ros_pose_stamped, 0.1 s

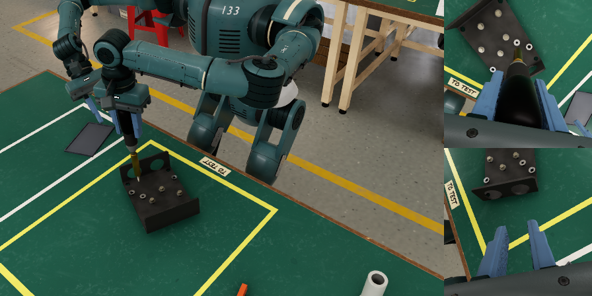R 404 -157 154, 12 68 -72, 95 -30 -12, 24. L 478 37 245, 0 0 -100, 33 -94 0, 36. Base. Camera 961 697 867, -59 -47 -65, -62 79 -1
right_pose: {position: {x: 0.4044, y: -0.1570, z: 0.1543}, orientation: {x: -0.762, y: -0.531, z: -0.262, w: 0.263}}
right_gripper: {position: 0.0239}
left_pose: {position: {x: 0.4781, y: 0.0369, z: 0.2446}, orientation: {x: 0.986, y: 0.168, z: -0.001, w: 0.002}}
left_gripper: {position: 0.0360}
base: {forward: 0.0000, left: 0.0000, turn_left: 0.000}

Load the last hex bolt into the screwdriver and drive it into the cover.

right_pose: {position: {x: 0.3989, y: -0.1681, z: 0.1646}, orientation: {x: -0.807, y: -0.531, z: -0.176, w: 0.188}}
left_pose: {position: {x: 0.4769, y: 0.0389, z: 0.2201}, orientation: {x: 0.986, y: 0.169, z: -0.001, w: 0.001}}
left_gripper: {position: 0.0000}
base: {forward: 0.0000, left: 0.0001, turn_left: 0.000}
